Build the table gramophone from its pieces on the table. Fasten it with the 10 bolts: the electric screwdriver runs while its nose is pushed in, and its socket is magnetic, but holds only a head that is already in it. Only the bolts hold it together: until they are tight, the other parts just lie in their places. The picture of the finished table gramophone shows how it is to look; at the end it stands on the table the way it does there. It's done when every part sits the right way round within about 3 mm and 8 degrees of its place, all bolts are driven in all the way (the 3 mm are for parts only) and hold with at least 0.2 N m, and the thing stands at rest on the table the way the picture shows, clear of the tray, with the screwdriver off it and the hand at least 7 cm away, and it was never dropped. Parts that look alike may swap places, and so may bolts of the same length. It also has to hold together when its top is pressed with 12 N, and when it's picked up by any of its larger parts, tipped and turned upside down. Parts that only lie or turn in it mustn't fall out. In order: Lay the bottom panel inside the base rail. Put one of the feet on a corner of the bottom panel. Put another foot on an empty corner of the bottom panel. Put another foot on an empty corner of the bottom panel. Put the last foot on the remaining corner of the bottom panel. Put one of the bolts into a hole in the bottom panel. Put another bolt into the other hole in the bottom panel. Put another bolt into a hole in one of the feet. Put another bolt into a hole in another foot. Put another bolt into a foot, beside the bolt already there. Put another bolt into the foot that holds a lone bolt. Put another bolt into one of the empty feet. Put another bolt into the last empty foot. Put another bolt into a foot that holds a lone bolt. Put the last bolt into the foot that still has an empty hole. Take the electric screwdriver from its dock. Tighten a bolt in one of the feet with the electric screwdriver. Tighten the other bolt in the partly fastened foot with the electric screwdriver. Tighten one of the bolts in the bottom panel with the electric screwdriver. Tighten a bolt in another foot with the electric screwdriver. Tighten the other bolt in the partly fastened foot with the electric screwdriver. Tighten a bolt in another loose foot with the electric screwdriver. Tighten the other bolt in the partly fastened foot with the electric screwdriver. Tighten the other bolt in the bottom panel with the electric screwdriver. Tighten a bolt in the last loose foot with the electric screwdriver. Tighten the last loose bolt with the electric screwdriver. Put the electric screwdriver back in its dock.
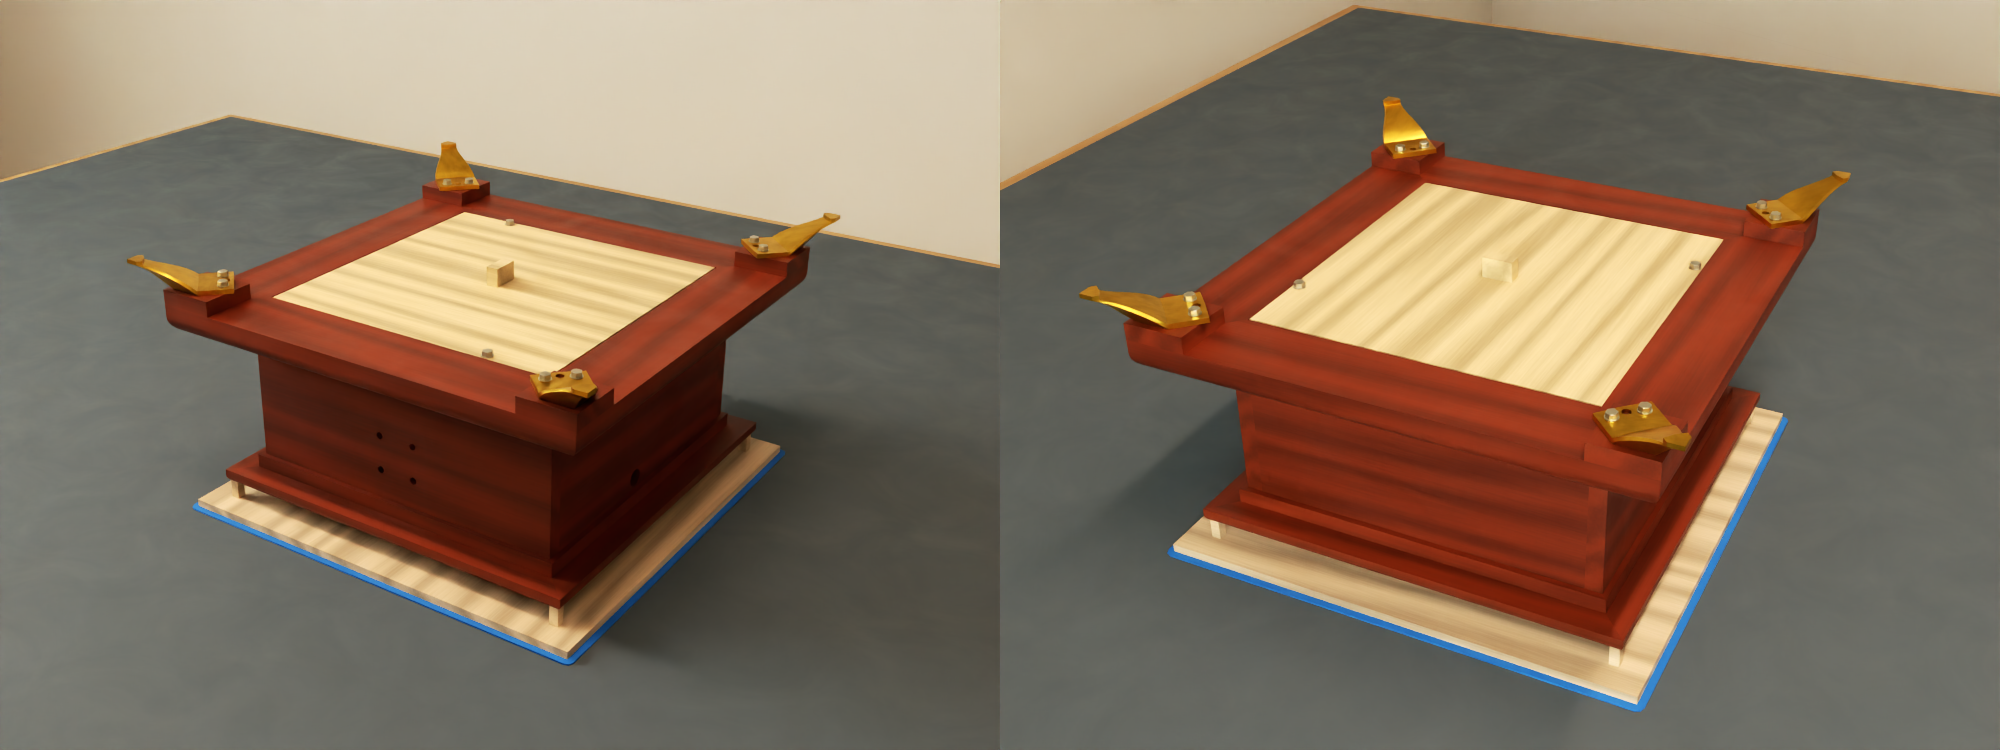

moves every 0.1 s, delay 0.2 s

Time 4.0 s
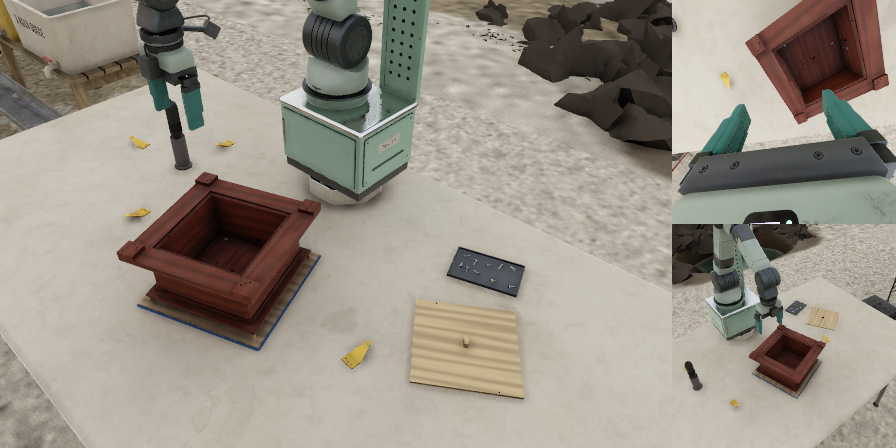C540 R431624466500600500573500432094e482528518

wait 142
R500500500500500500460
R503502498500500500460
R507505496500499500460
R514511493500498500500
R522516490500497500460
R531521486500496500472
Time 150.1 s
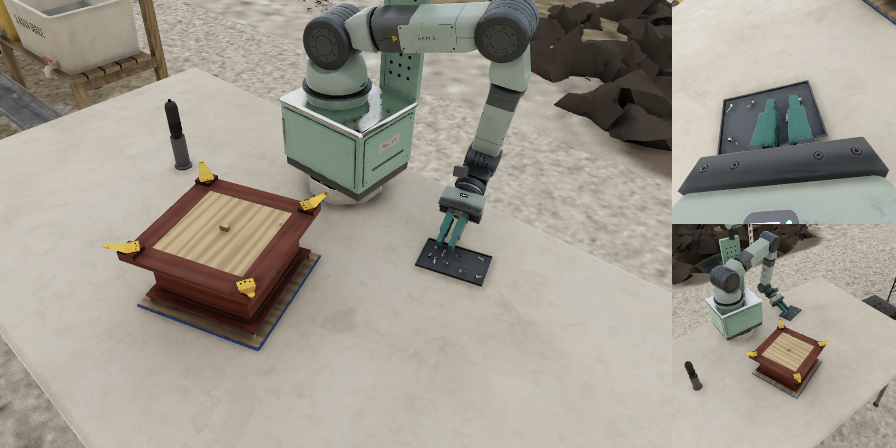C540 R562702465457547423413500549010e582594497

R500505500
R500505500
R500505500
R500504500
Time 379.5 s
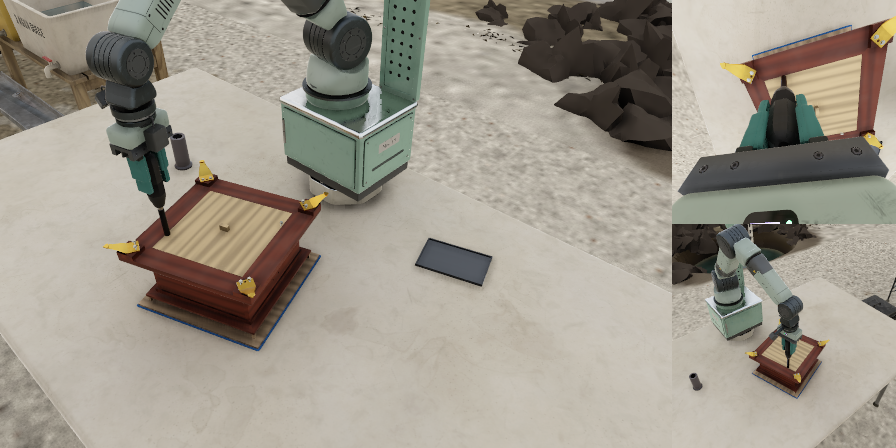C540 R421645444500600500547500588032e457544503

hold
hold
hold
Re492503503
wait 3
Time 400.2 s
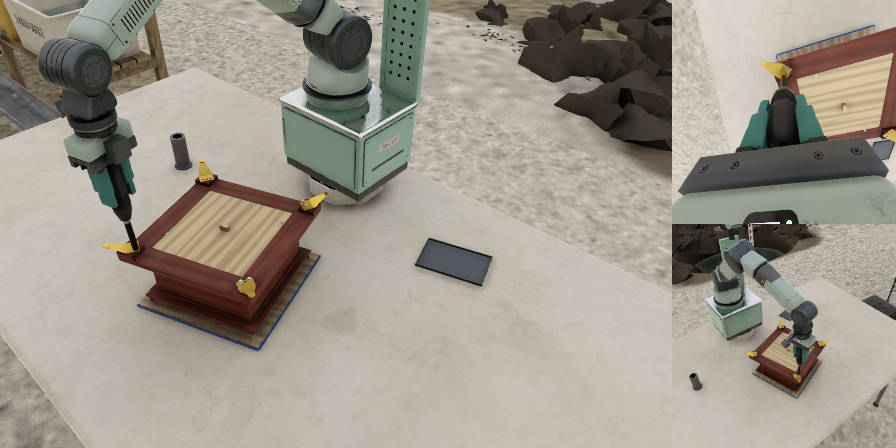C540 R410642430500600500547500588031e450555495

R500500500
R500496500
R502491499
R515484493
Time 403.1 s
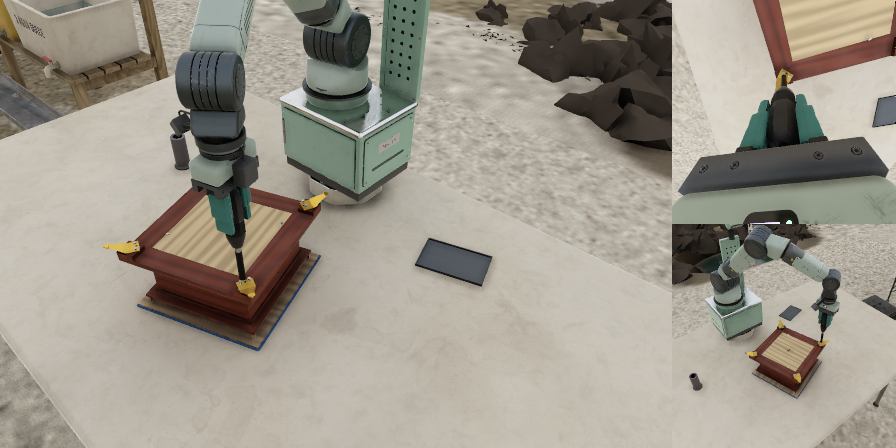C540 R462638407500600500547500588031e472550483

R500508501
R500507500
hold
R500504500
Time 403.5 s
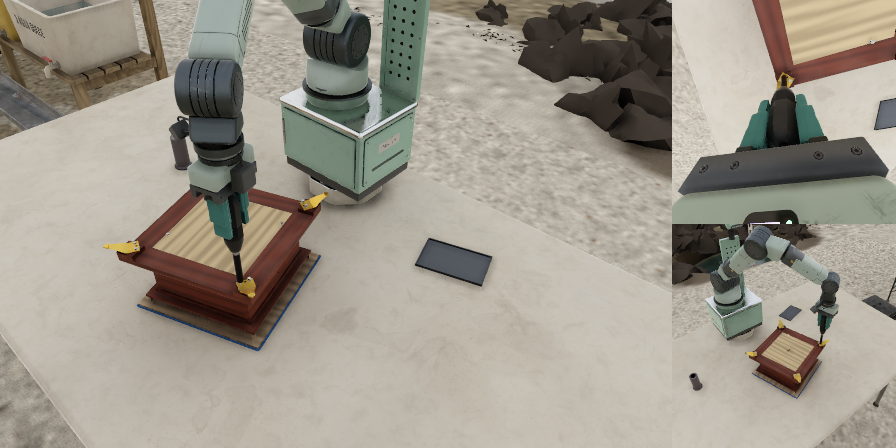C540 R461640408500600500547500588031e471551483

R500504500
R500505500
hold
R500505500
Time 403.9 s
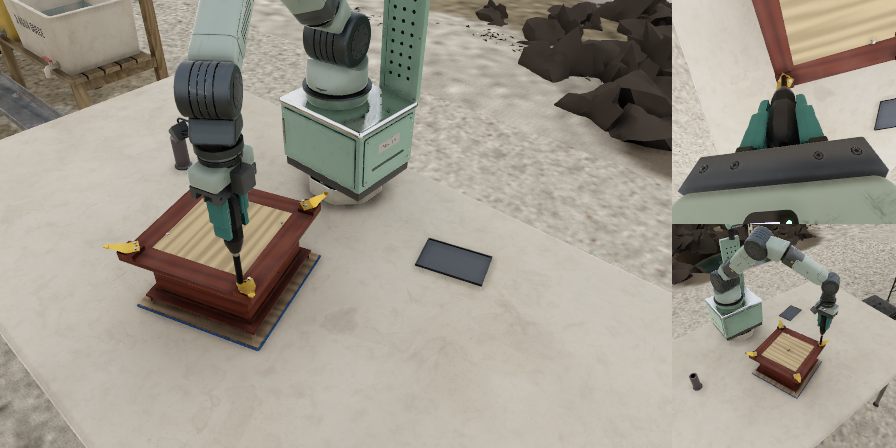C540 R461641408500600500547500588031e471551482

hold
R500505500
hold
R500505500
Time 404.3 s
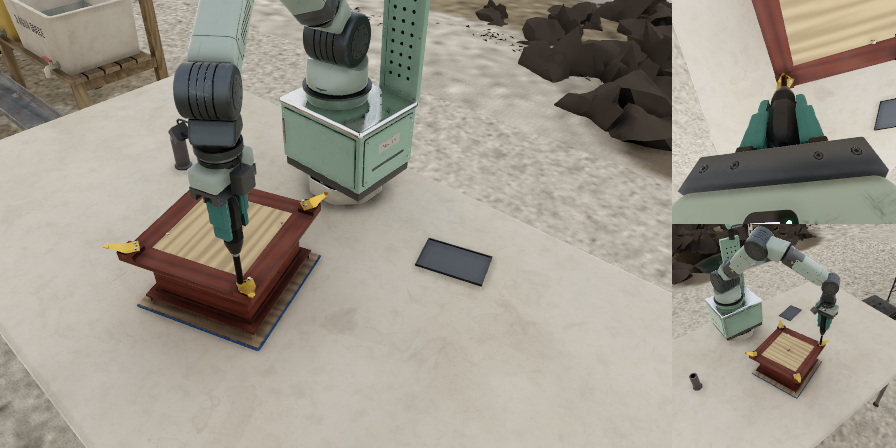C540 R461641408500600500547500588031e471551482

hold
R501506500
hold
R500505500
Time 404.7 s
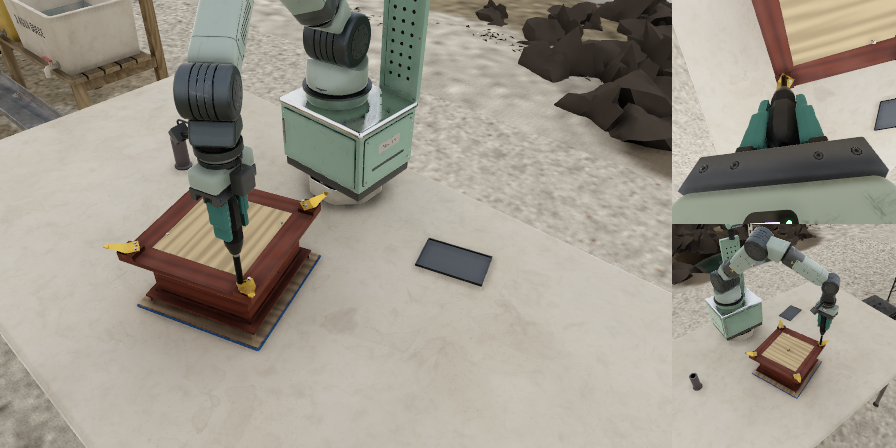C540 R461641408500600500547500588031e471551482

hold
hold
hold
R500505500
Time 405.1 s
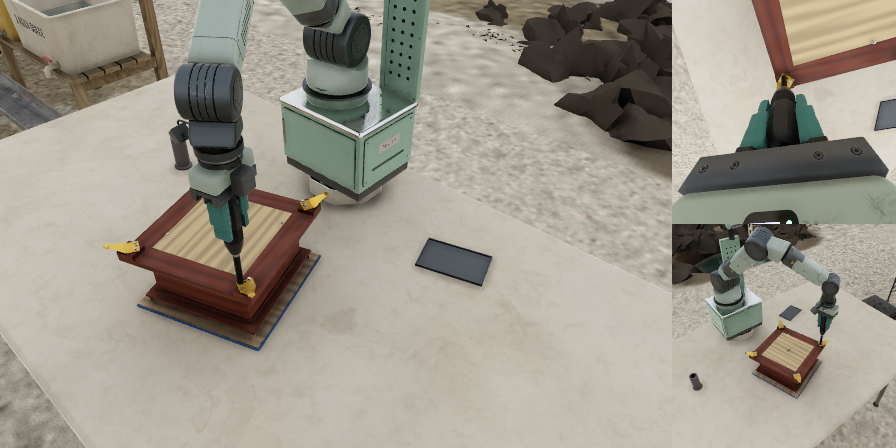C540 R461641408500600500547500588031e471551482

hold
R500506500
hold
R501505501
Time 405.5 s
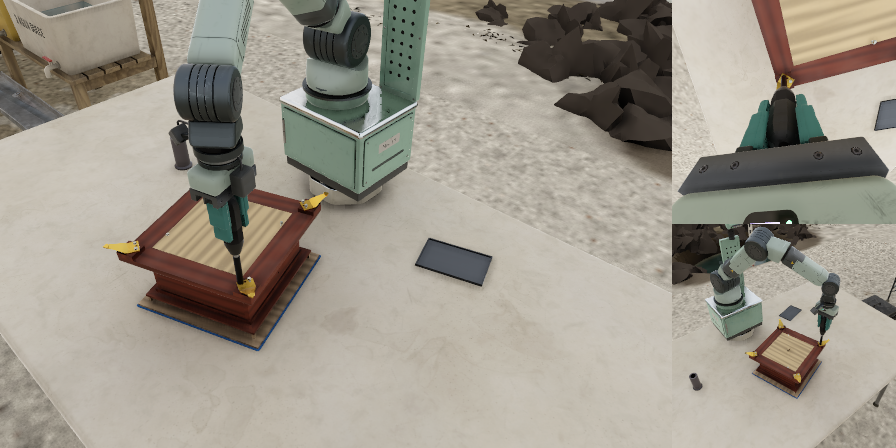C540 R461641408500600500547500588031e471551482

hold
R500505500
R500505500
hold
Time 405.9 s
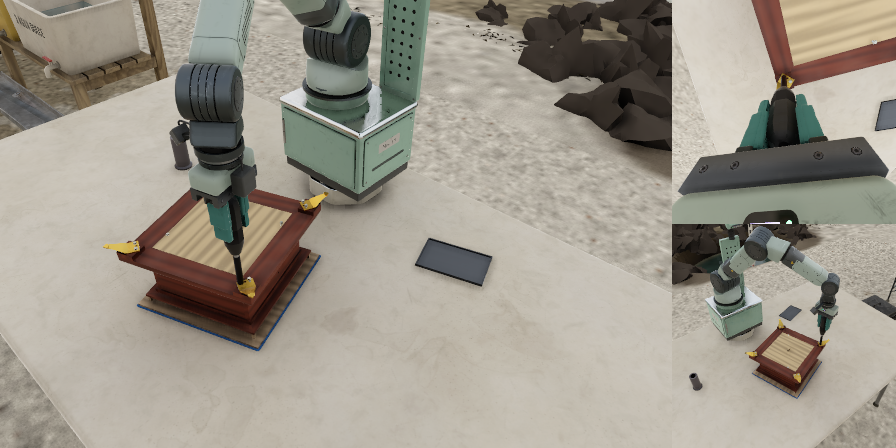C540 R461642408500600500547500588031e471551482

hold
R500505500
R500506500
hold
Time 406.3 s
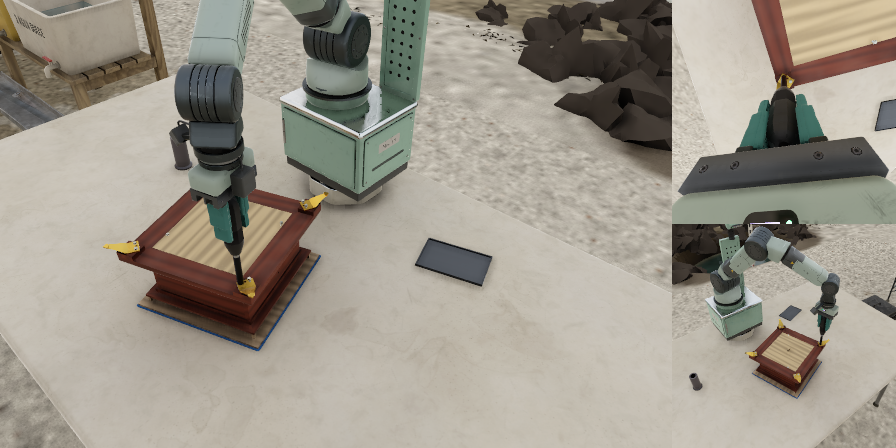C540 R461642408500600500547500588031e471551482

hold
R500505500
hold
hold
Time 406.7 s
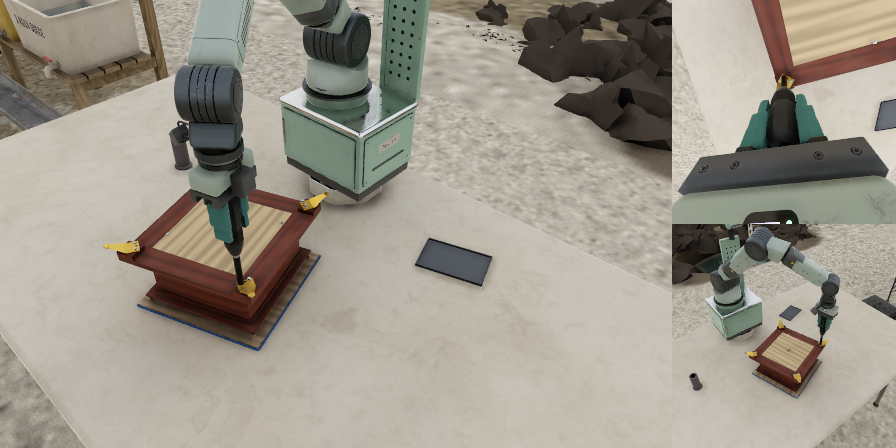C540 R461642408500600500547500588031e471551482

hold
R500505500
hold
hold
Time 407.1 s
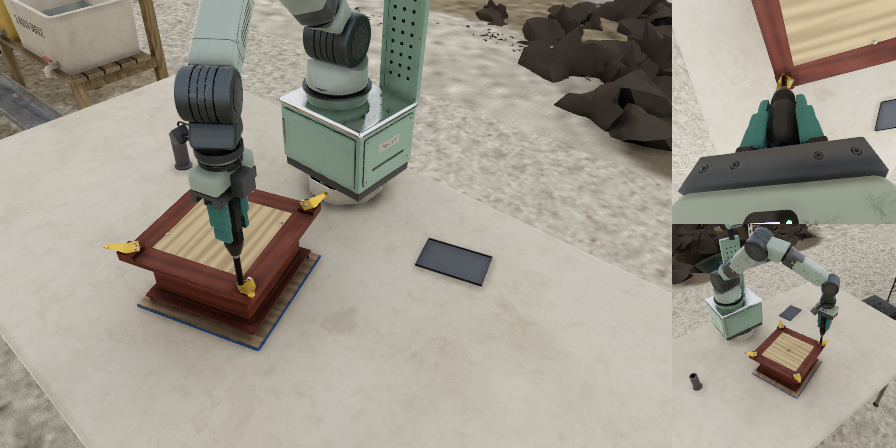C540 R461642408500600500547500588031e471551482

R500505501
hold
R501506500
hold
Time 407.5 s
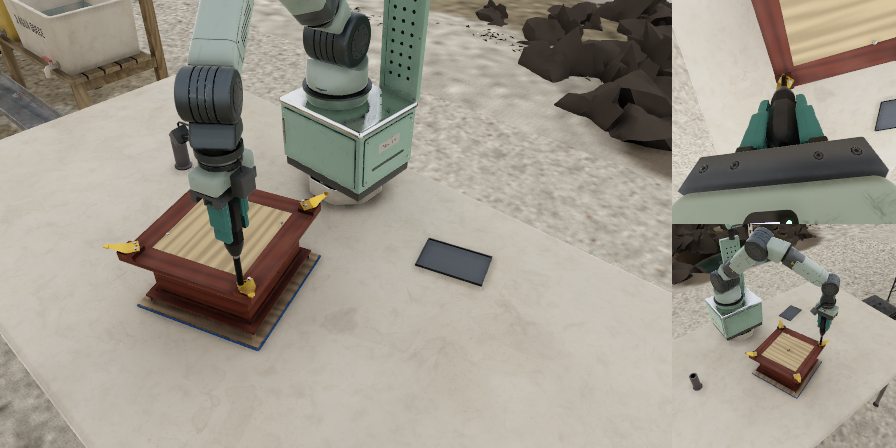C540 R461642408500600500547500588031e471551482

R500505500
hold
hold
R501505500500500500500
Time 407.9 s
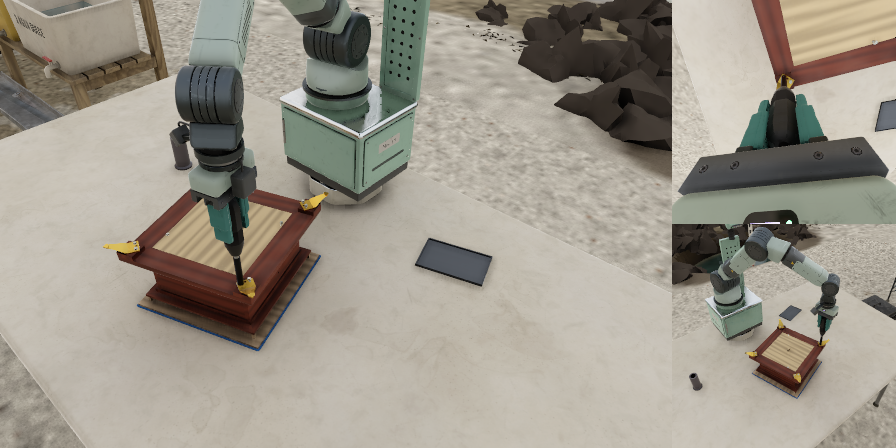C540 R461642408500600500547500588031e471551482

hold
hold
hold
hold
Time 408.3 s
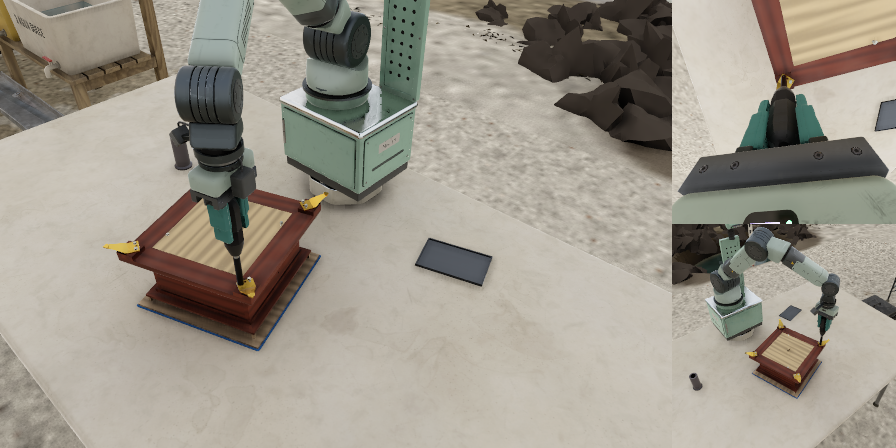C540 R461642408500600500547500588031e471551482

hold
R500504500
R500501500
R500499500
R501498500
R504494500
R508488501
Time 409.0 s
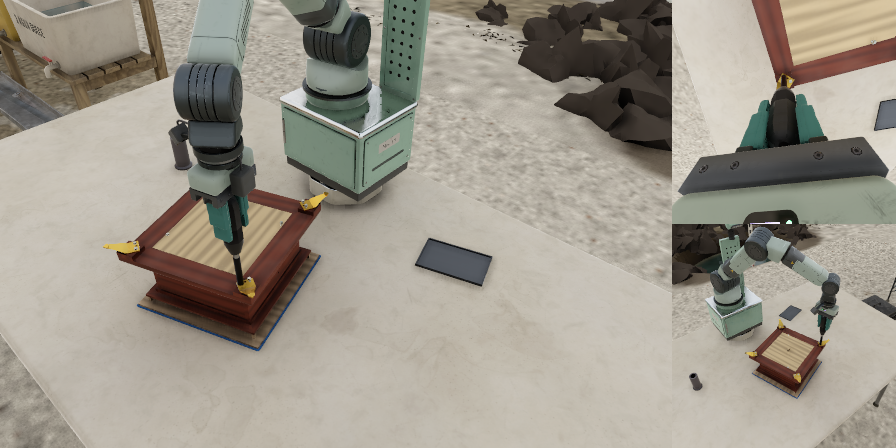C540 R461641408500600500547500588031e471551482

R513485501
R513488501
R510493501
hold
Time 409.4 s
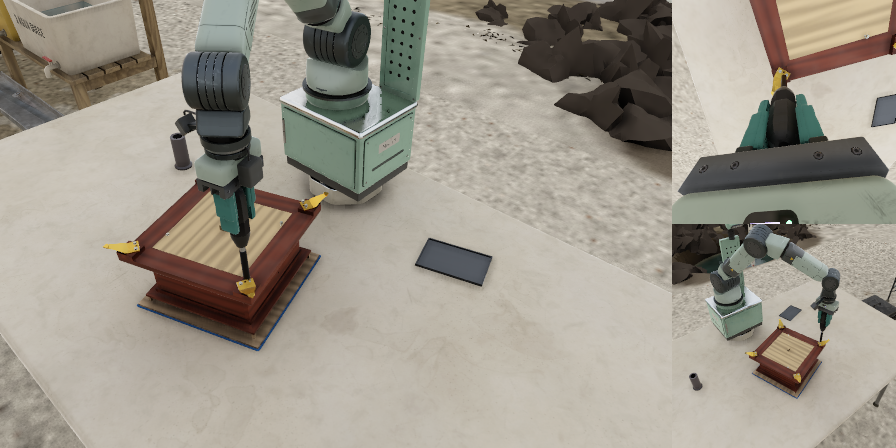C540 R466637408500600500547500588031e474549484

R501499500
hold
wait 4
R499501501
R496505502
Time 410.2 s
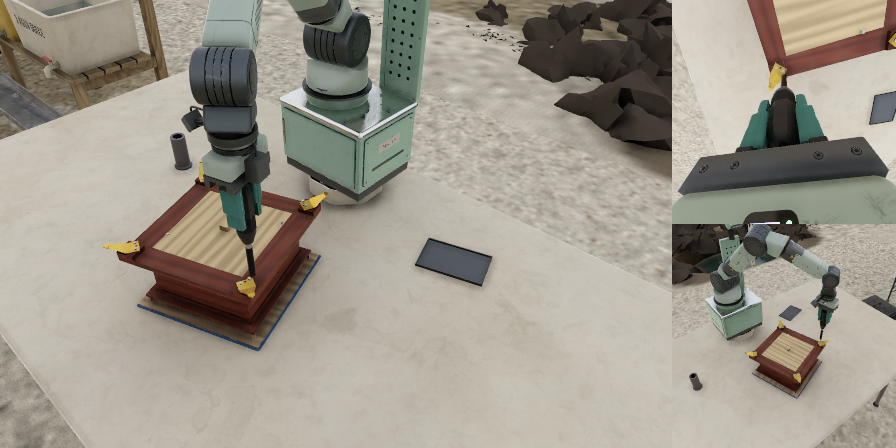C540 R467636408500600500547500588031e474548484

R495508503
R496508502
R498508501
R499507501
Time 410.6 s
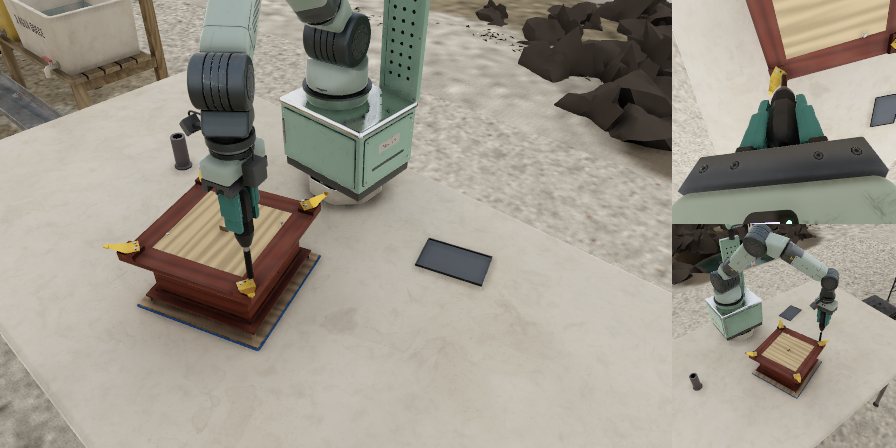C540 R465639409500600500547500588031e473549484

R500508501
R500505500
hold
R501505500
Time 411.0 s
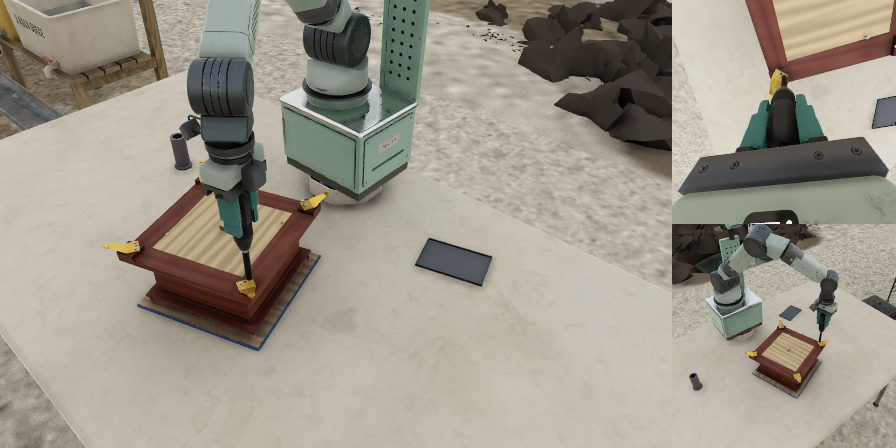C540 R465640409500600500547500588031e473549483

hold
hold
R501504500
hold
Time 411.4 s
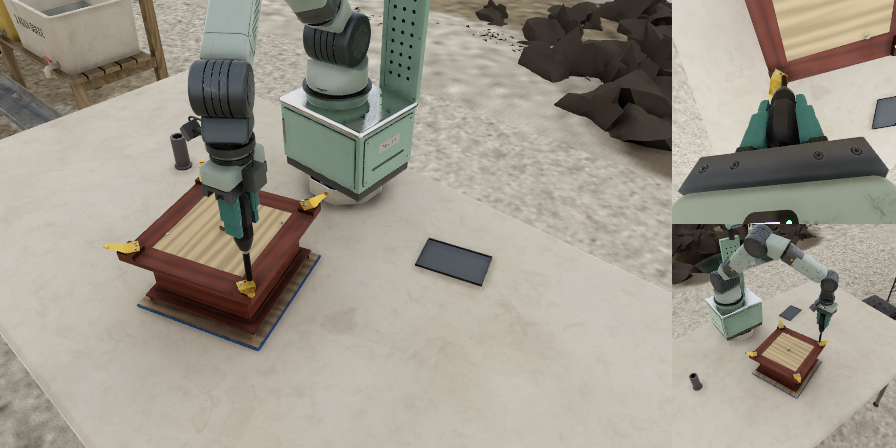C540 R465641409500600500547500588031e473549483

R500505500
hold
hold
hold
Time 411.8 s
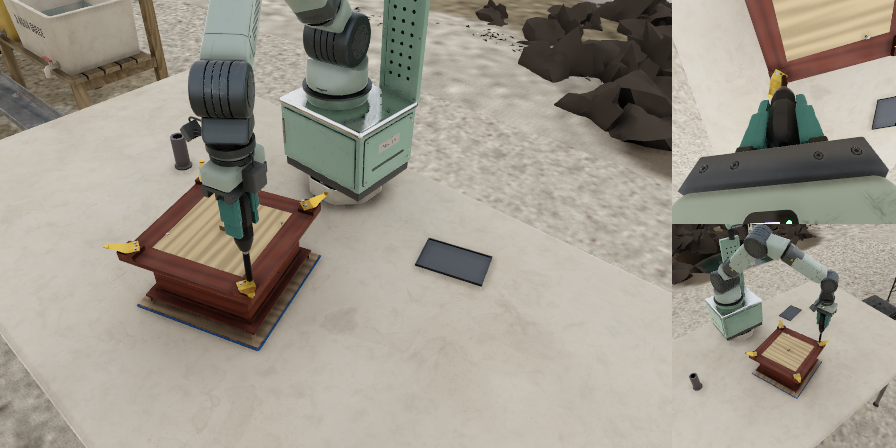C540 R465641409500600500547500588031e473549483

R501505500
hold
hold
hold
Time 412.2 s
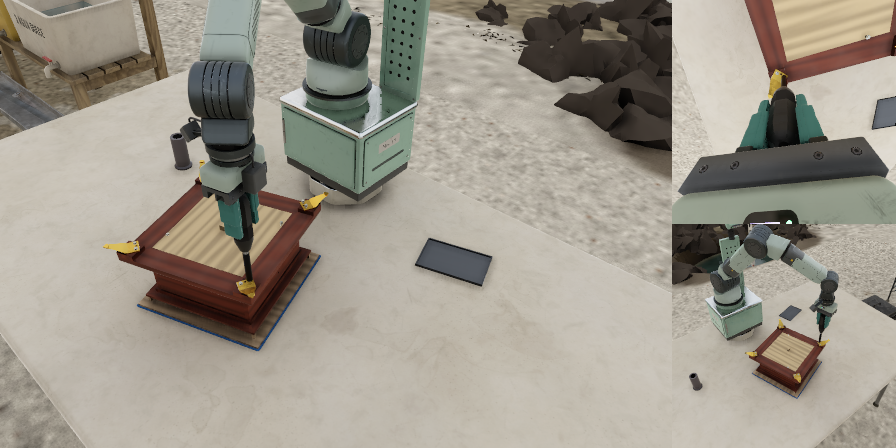C540 R465641409500600500547500588031e473549483

hold
R500505500
hold
hold
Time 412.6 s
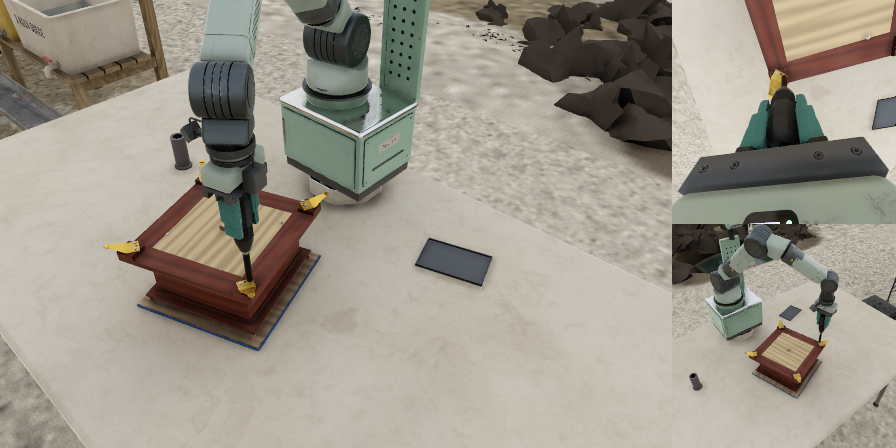C540 R465641409500600500547500588031e473550483

hold
hold
hold
R500505500
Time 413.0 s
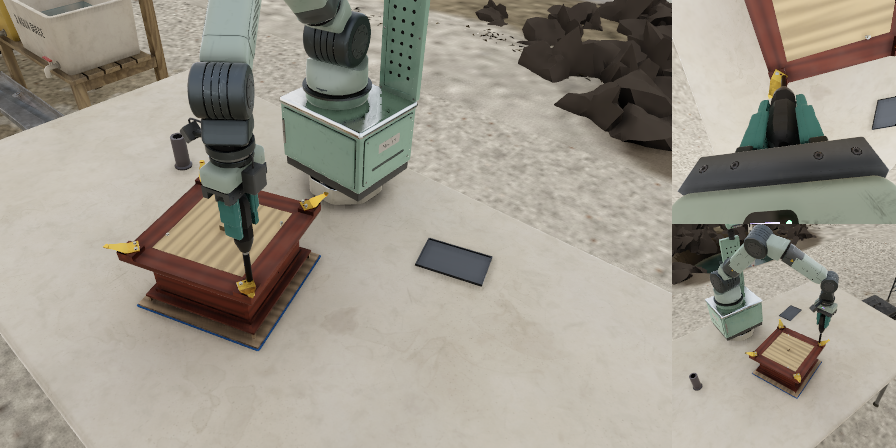C540 R465641409500600500547500588031e473550483

hold
hold
hold
hold
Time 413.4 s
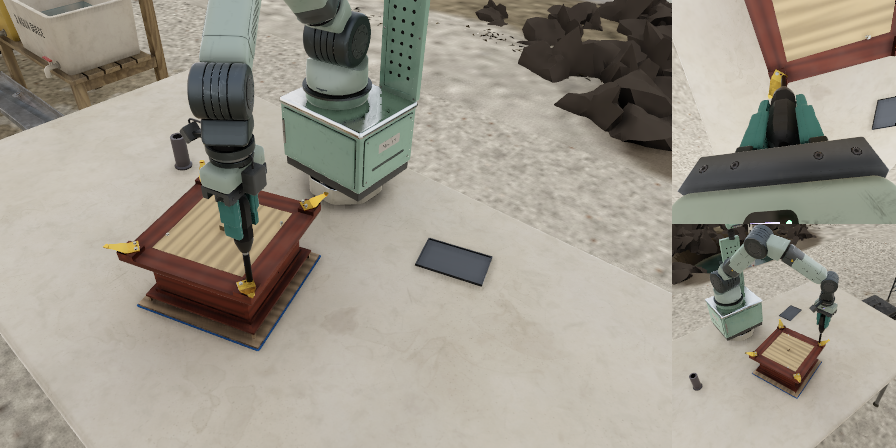C540 R465642409500600500547500588031e473550483

R501505500
hold
hold
hold
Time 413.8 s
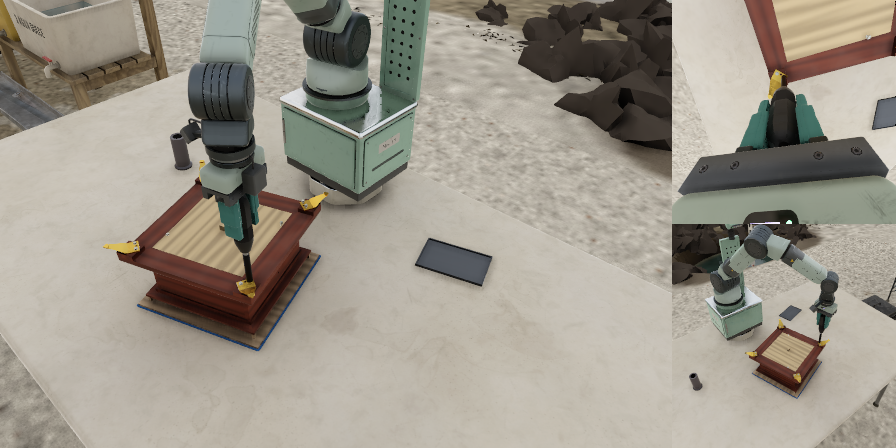C540 R465642409500600500547500588031e473550483

hold
hold
R500505500
hold
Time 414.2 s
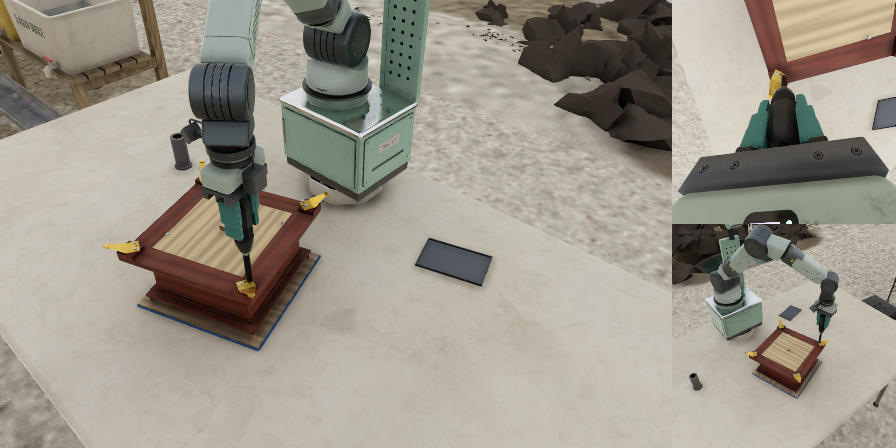C540 R465642409500600500547500588031e473550483

hold
hold
hold
hold
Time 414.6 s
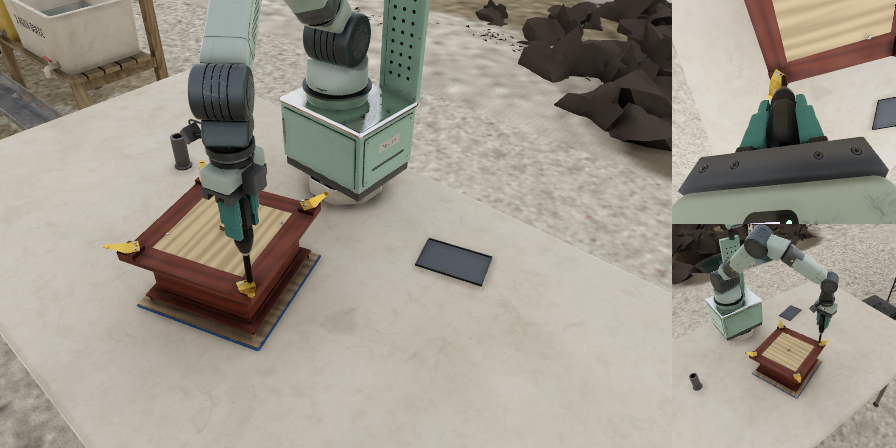C540 R465642409500600500547500588031e473550483

R501505500
hold
hold
hold
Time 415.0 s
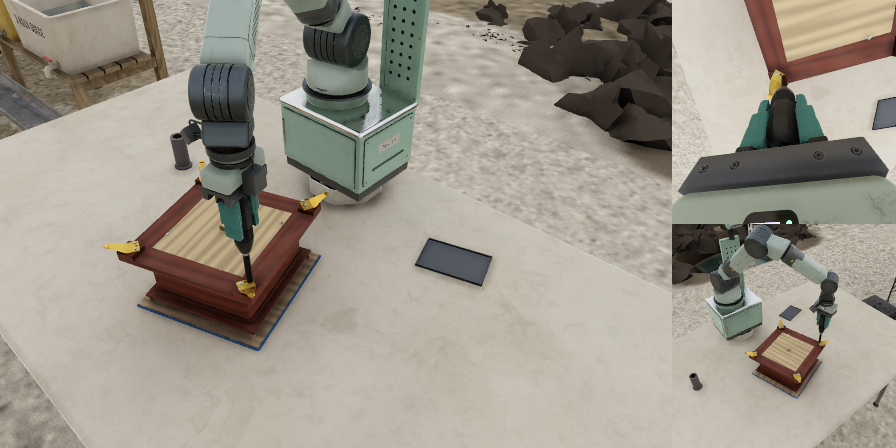C540 R465642409500600501547500588031e473550483

hold
R500505500
hold
hold
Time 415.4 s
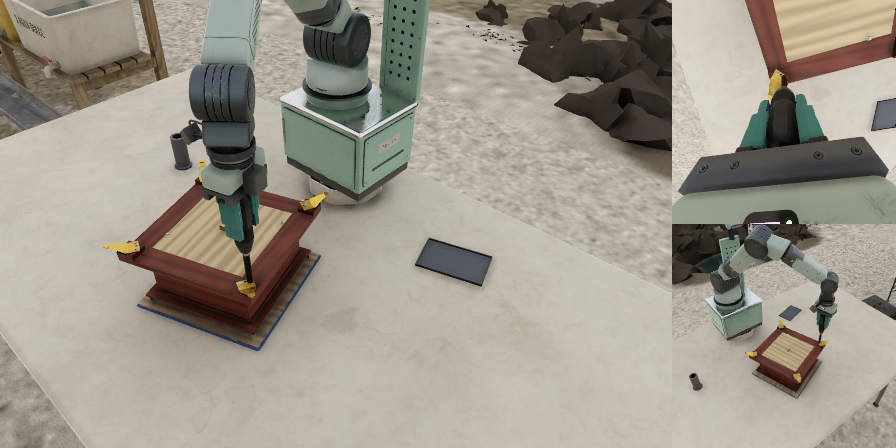C540 R465642409500600501547500588031e473550483

hold
hold
hold
hold
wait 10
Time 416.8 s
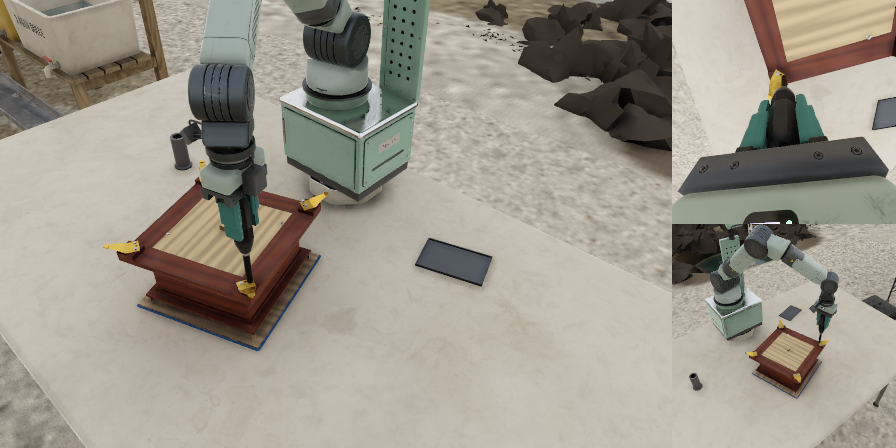C540 R465642409500600501547500588031e473550483

hold
hold
hold
hold
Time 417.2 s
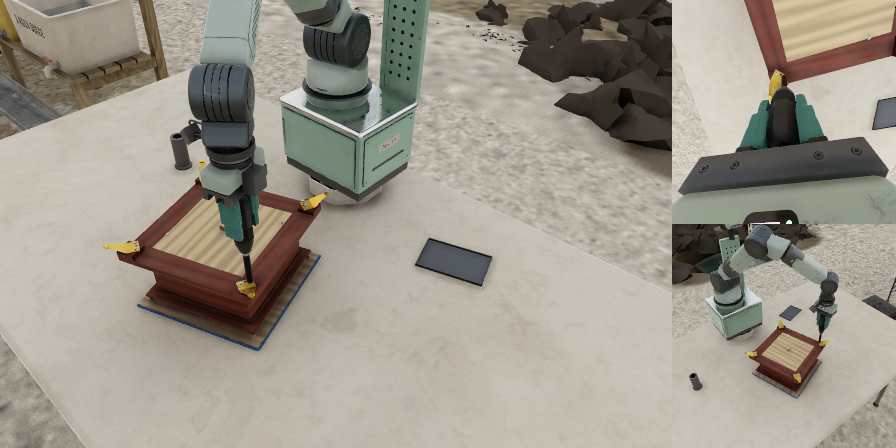C540 R465642409500600501547500588031e473550483

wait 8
R501502500
R501500500
R500499500
R500499500
R500496500
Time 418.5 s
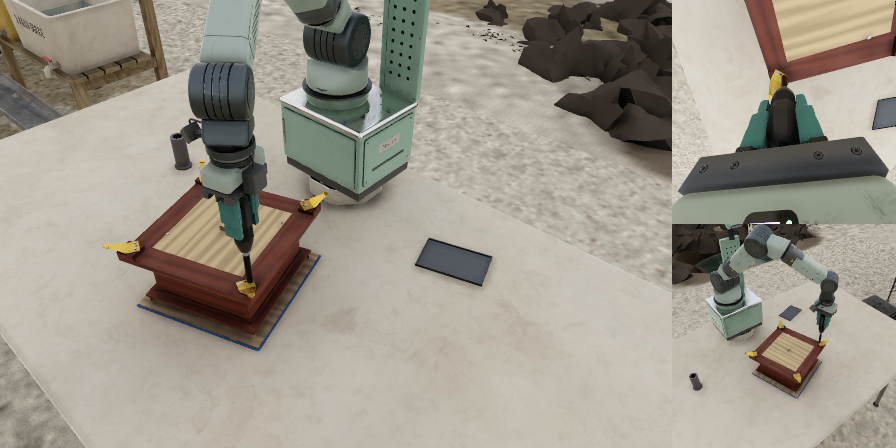C540 R465641409500600500547500588031e473549483

R501493503
R505490518
R510492536
R513497545
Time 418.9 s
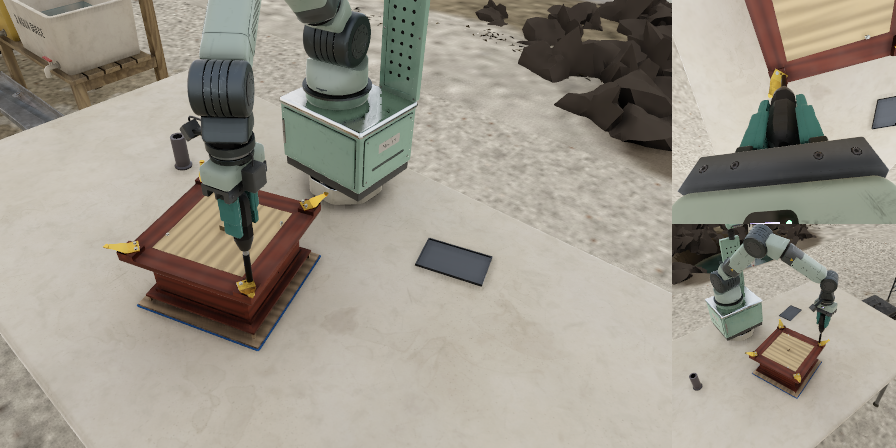C540 R466640410500600500547500588031e474547486

R514501550
R515501550
R516500549
R514500542
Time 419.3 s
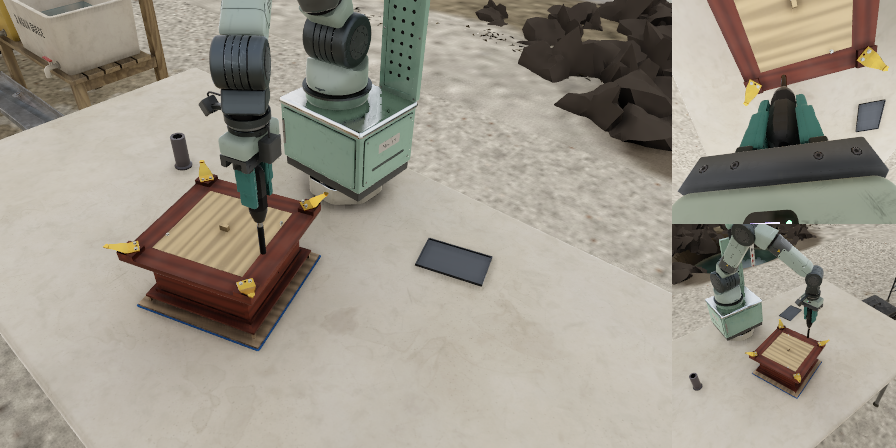C540 R471639430500600500547500588031e479535501

R510499534
R506499523
R503499513
R502499506
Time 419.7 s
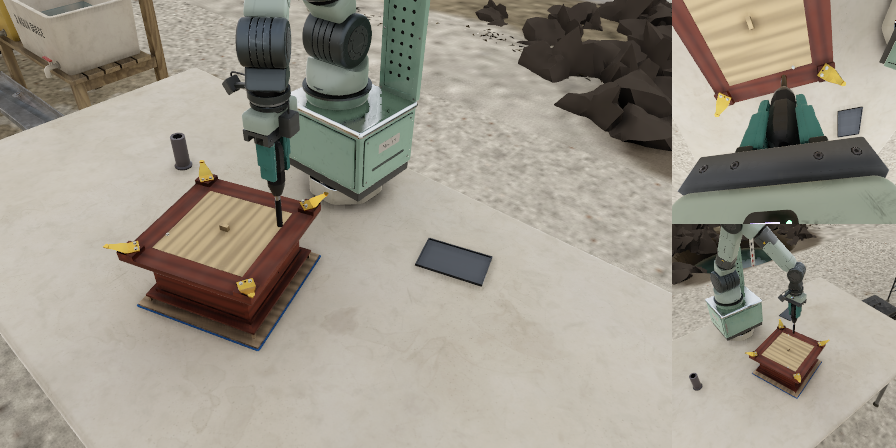C540 R476639447500600500547500588031e485530511

hold
hold
hold
hold
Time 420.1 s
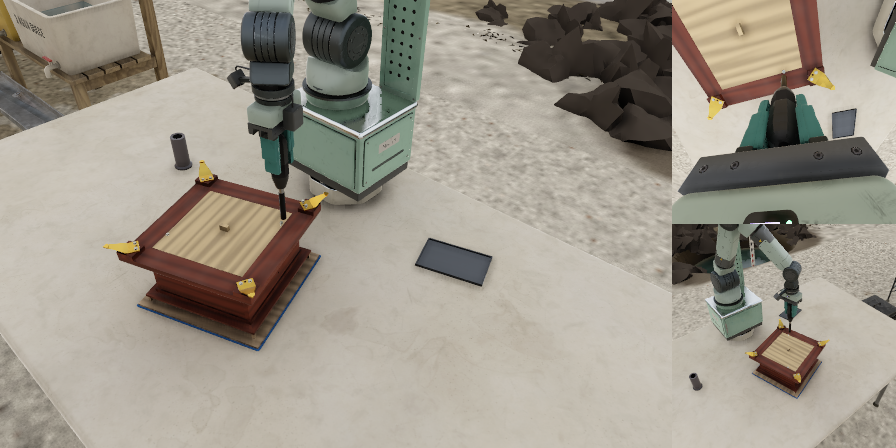C540 R477639450500600500547500588031e485529512

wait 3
R499501501
R497504502
R497506503
R498507502
R498507501
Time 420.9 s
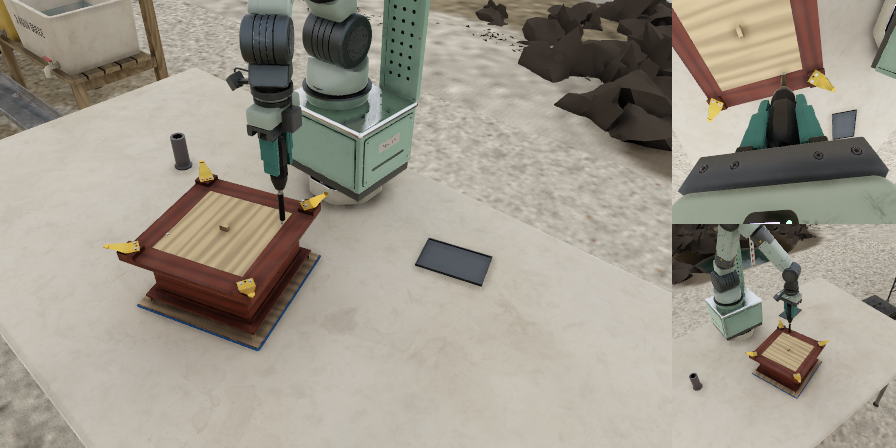C540 R476641450500600500547500588031e485529512

R499506501
R500506500
R500505500
hold
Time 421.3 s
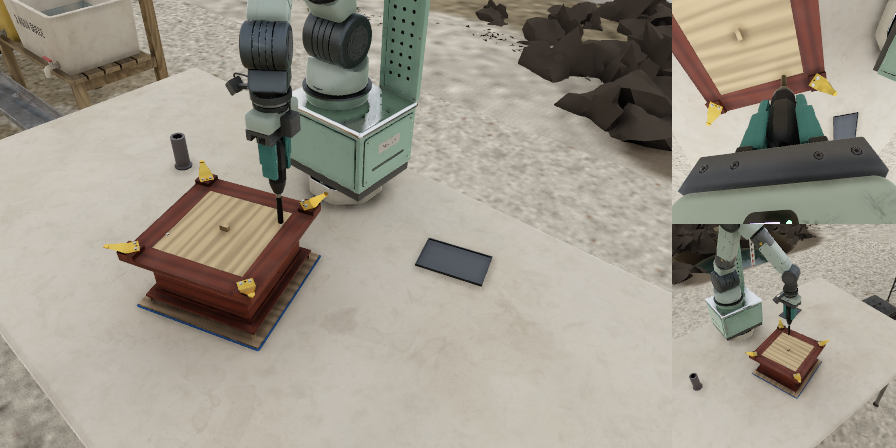C540 R475643450500600500547500588031e484530511

R499503501
R499504501
hold
hold
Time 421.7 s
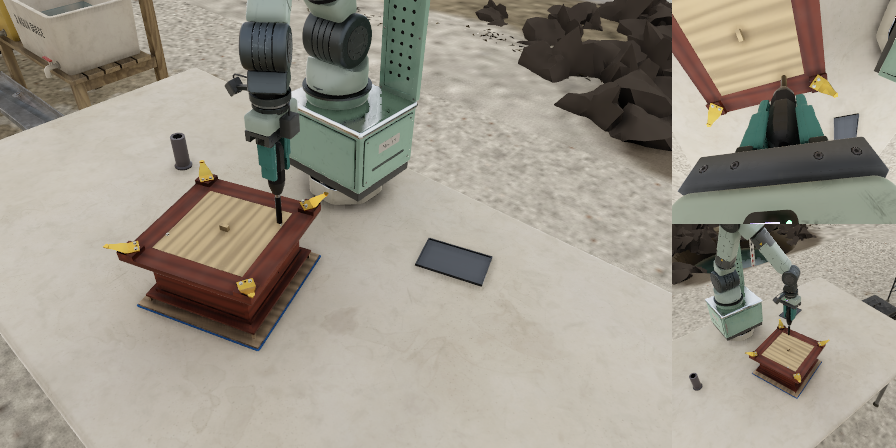C540 R475643451500600501547499588031e483530510

hold
R500503500
hold
R500504500
